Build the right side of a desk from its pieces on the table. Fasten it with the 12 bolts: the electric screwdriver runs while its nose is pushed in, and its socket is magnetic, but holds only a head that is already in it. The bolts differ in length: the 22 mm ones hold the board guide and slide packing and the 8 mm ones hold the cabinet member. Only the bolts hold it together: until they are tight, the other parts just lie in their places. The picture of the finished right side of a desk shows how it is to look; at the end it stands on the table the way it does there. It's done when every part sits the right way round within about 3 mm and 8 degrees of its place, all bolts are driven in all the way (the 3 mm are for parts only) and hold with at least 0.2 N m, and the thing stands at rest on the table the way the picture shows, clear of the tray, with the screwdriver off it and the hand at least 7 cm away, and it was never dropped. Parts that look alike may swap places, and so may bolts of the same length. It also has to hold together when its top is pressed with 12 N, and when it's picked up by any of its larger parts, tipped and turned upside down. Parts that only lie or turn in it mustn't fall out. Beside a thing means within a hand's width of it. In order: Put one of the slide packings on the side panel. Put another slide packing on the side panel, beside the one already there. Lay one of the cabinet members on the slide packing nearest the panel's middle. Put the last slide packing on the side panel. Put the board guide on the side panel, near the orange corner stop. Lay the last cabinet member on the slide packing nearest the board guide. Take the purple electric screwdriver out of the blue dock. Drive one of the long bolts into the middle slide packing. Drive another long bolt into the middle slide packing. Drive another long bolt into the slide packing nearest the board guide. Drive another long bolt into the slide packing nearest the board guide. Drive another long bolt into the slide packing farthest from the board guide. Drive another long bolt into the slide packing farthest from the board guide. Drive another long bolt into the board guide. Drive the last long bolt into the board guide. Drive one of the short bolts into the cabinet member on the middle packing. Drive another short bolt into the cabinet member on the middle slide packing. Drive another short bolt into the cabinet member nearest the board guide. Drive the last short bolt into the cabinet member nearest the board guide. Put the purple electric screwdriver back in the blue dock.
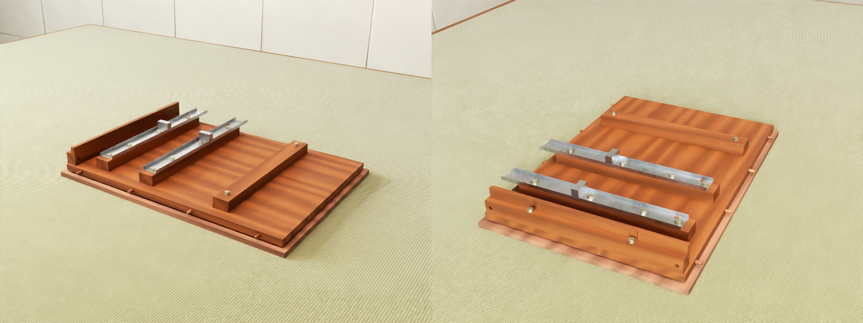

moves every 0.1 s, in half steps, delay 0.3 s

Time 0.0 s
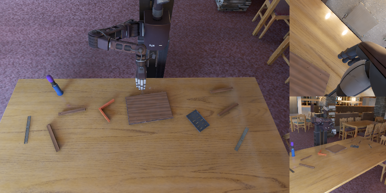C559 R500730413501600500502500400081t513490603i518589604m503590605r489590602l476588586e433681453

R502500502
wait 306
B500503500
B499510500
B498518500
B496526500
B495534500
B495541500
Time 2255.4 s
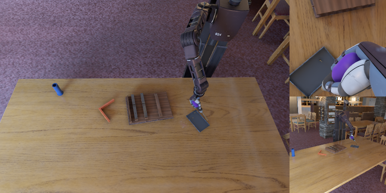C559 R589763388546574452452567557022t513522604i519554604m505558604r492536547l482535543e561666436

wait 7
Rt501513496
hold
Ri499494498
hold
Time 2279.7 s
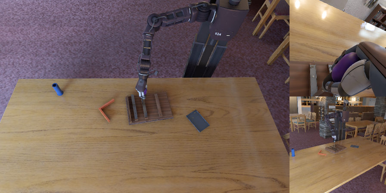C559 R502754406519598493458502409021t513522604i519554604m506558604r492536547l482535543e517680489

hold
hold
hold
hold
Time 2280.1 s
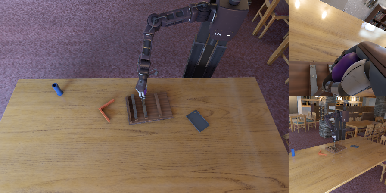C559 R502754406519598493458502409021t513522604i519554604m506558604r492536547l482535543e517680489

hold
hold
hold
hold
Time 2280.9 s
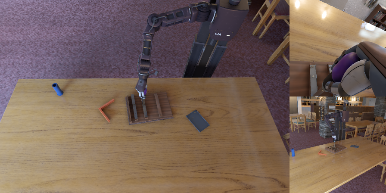C559 R502754406519598493458502409021t513522604i519554604m506558604r492536547l482535543e517680489

hold
hold
hold
hold
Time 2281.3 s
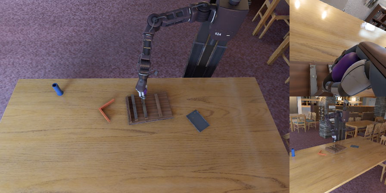C559 R502754406519598493458502409021t513522604i519554604m506558604r492536547l482535543e517680489

hold
hold
hold
hold
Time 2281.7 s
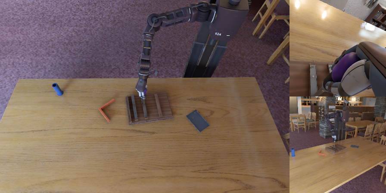C559 R502754406519598493458502409021t513522604i519554604m506558604r492536547l482535543e517680489

Rt501514496
hold
hold
hold
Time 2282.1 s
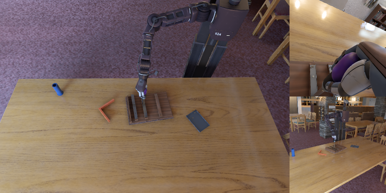C559 R502754406519598493458502409021t513522604i519554604m506558604r492536547l482535543e517680489

hold
hold
hold
hold
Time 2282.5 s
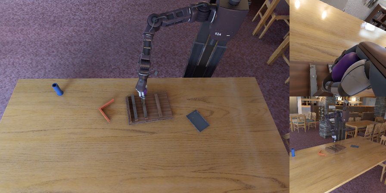C559 R502754406519598493458501409021t513522604i519554604m506558604r492536547l482535543e517680489

hold
hold
hold
hold
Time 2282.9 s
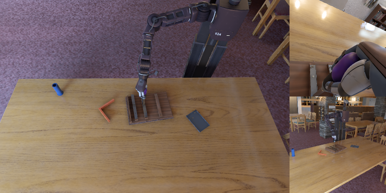C559 R502754406519598493458501409021t513522604i519554604m506558604r492536547l482535543e517680489

hold
hold
hold
hold
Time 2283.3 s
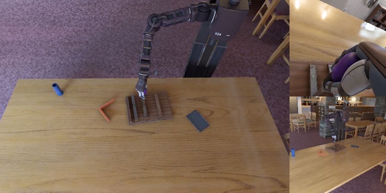C559 R502754406519598493458501409021t513522604i519554604m506558604r492536547l482535543e517680489

hold
hold
hold
hold
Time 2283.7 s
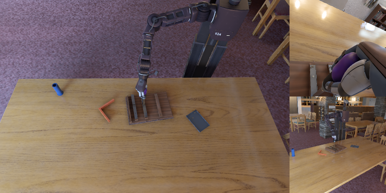C559 R502754406519598493458501409021t513522604i519554604m506558604r492536547l482535543e517680489

hold
hold
Rt500515495
R502500502t501524491i499492497m499486494
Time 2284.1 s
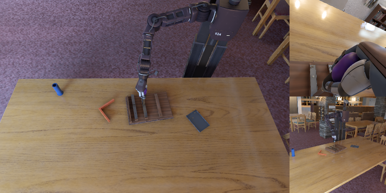C559 R502754406519598493458502409021t513522604i519554604m506558604r492536547l482535543e517680489

R502504502t502525490i499491497m499485494
R504508502t502527490i499489497m499483493
R504512502
R504516502
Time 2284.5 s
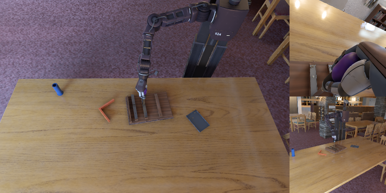C559 R502754406519598492458501409020t514523604i519554604m505558604r492536547l482535543e517680489

R502518500502502500500
R502520500
R502522502
R502524504t500527489
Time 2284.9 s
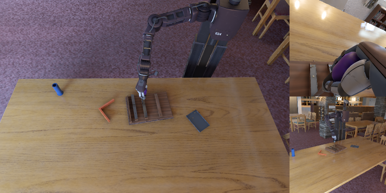C559 R502755406519598492457501410020t514522604i520553604m505557604r492536547l482535543e517681488

R502524504502500500500
R502524504t500528488m499487496
hold
Rt499527489
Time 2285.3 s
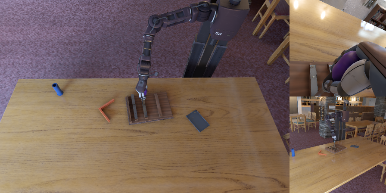C559 R502756406519598491457500410019t516523604i520552604m505557603r492536547l482535543e518681488

R502524504504502500500t499527489
hold
hold
hold
